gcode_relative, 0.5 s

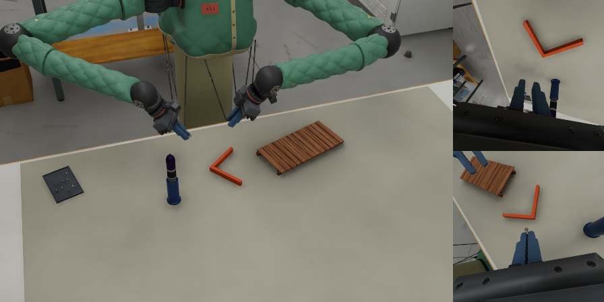R 627 -270 154, 21 57 -80, 84 -52 -15, 2. L 656 -116 203, -19 -53 -83, 98 -13 -15, 14. Base. Camera 1988 -552 1357, -70 22 -68, 29 96 1

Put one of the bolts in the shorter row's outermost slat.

T1 G91 G1 X5.2 Y42.4 Z6.2 A-0.4 B-8.3 C9.7 S0.0
T2 G91 G1 X-8.0 Y-68.8 Z-14.8 A-2.3 B7.3 C7.1 S14.2
